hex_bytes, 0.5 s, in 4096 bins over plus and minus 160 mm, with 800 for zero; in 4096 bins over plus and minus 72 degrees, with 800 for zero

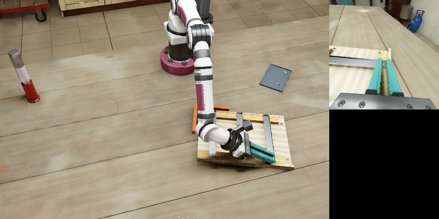R 343 874 584, 89 45 -10, -11 0 -99, 10. Camera 1668, 0 74 67, 100 0 0

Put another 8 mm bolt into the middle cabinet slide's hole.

8527F87A4800800800DF8
